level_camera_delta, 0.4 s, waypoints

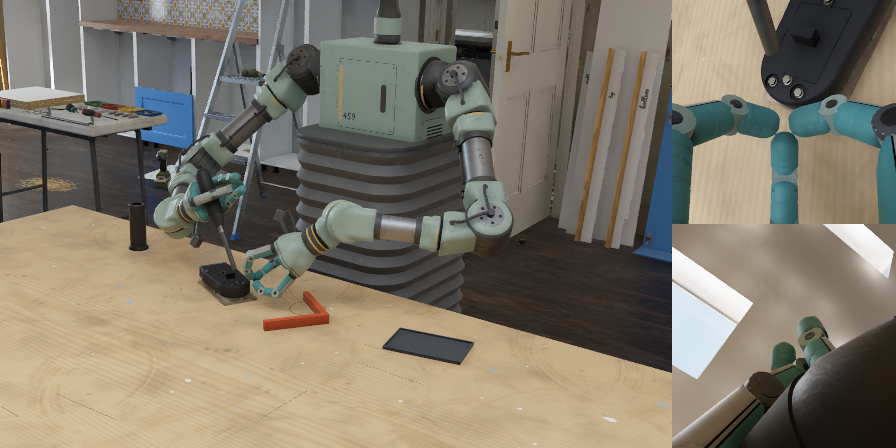R -198 450 1727, 60 -49 -64, 72 -1 69, 24, tips 0 27 135, 12 13 156, -14 7 155. L -154 641 1694, -79 60 12, 18 3 98, 8, tips 0 12 133, 10 -6 132, -10 -6 133. Base. Camera 689, 1 29 96, 100 -3 0

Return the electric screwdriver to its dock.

R500499499501500501502t508508493i499495499m501495499 L500500500500500500501t500500500i500501500m500500500 B500500500
